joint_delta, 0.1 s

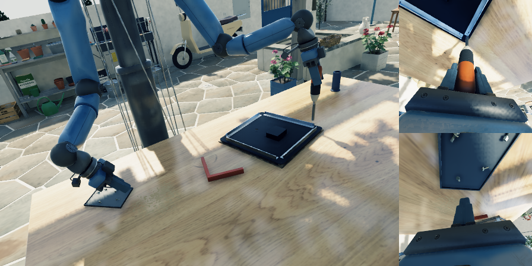R joints 27 6 73 33 -90 -102, 448 -264 806, 11 55 -83, -96 28 6, 0. L joints 32 26 83 -1 -91 0, 564 522 983, 25 17 -95, -53 85 1, 39. Torso joints 776. Base. Camera 1183 -272 1342, -80 35 -49, 47 87 -16

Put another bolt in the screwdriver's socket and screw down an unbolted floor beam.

R511498515463493451504 L499497501499503500491 B500500500
